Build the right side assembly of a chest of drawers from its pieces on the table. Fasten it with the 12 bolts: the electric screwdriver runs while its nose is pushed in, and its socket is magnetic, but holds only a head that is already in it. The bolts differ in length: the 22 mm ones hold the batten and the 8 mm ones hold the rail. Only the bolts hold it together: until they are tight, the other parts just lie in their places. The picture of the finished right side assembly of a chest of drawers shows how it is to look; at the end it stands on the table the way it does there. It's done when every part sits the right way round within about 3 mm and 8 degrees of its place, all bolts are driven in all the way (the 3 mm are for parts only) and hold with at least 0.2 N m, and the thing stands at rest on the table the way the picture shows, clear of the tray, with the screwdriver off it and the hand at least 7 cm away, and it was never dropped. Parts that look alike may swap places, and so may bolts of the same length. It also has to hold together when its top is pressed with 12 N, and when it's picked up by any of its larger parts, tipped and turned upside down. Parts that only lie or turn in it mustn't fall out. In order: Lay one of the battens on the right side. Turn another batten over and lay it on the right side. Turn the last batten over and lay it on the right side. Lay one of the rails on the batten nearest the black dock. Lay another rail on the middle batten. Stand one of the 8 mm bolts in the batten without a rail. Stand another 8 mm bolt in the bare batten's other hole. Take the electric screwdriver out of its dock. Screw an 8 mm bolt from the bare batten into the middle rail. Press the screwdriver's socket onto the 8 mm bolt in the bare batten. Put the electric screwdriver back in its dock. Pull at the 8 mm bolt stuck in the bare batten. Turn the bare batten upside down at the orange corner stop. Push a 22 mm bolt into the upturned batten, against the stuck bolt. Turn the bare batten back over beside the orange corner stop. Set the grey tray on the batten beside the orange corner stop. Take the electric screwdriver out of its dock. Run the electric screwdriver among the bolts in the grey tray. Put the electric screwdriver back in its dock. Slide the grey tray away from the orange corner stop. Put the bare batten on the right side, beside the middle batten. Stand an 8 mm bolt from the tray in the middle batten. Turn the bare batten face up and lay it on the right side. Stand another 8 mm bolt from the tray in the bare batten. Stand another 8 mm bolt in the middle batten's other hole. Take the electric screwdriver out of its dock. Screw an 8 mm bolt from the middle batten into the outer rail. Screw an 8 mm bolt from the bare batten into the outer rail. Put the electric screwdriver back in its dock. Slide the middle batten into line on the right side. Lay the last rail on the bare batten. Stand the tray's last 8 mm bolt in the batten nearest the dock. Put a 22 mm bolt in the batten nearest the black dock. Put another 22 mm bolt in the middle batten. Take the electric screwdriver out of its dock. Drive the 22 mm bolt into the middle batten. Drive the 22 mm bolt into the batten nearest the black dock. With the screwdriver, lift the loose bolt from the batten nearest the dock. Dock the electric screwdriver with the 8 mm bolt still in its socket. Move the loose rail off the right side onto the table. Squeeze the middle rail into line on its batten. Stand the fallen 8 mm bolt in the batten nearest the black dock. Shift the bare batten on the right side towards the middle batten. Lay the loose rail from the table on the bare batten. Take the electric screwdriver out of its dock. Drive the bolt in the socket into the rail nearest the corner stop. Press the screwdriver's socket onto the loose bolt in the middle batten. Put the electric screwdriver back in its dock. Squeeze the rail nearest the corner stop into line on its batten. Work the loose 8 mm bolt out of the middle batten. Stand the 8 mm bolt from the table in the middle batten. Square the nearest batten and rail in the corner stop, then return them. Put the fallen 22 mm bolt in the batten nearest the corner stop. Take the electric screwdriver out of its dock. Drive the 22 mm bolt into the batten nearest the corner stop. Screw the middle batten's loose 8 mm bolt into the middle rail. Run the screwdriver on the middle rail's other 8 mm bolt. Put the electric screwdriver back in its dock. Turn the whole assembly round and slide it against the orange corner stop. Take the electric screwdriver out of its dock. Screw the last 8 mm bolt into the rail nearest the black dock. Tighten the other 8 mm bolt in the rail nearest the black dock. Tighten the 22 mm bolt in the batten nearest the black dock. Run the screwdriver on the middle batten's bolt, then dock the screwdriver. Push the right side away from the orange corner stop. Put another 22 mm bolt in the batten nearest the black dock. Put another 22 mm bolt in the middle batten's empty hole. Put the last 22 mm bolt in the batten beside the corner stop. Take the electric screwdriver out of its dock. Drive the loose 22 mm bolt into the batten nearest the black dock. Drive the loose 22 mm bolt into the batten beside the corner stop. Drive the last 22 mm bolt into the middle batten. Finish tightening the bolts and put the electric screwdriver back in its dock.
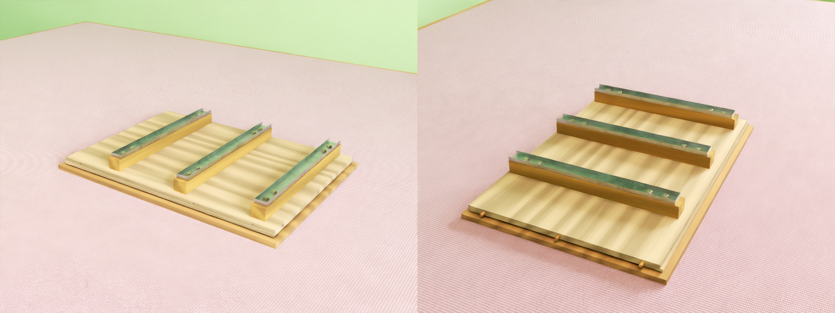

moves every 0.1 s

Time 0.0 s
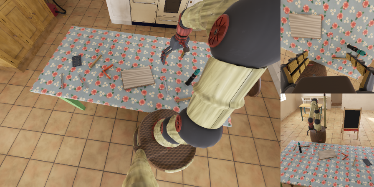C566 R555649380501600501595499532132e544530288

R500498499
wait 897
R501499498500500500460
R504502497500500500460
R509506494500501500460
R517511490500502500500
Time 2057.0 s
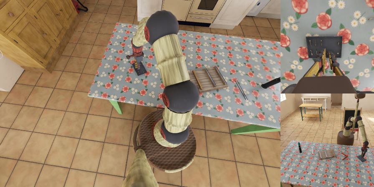C566 R495705406500600501543501410011e519562334

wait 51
R501499499
R501500499
R501503499
R501505499
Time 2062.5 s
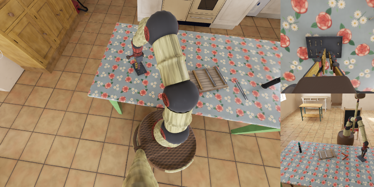C566 R495706406500600501543501410011e518562334

R501507499500501500500
R501506500
R501504500
R501502500
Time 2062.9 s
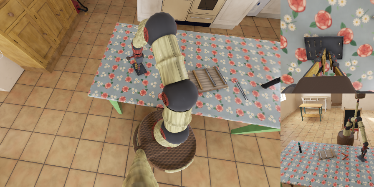C566 R496709406500600501542501409011e518564336

hold
hold
R501499499
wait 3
R501499499
R501500499
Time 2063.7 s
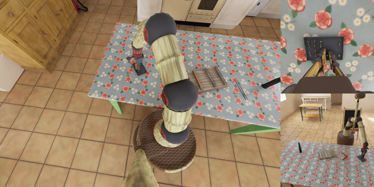C566 R496710406500600501542501409011e518565336

R501501500
hold
R501500499
R501500499
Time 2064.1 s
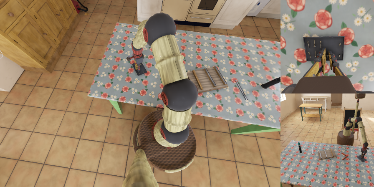C566 R496711406500600501542501409011e518565336

R501500499
R501501499
R501498499
hold
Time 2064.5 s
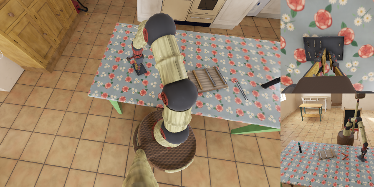C566 R496711406500600501542501409011e518565337

hold
hold
hold
hold
hold
R500499500
hold
hold
R501499499
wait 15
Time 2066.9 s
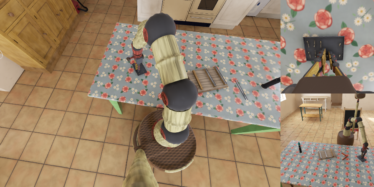C566 R495711406500600501542501409011e518565336

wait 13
R501499499500500500489
hold
hold
hold
hold
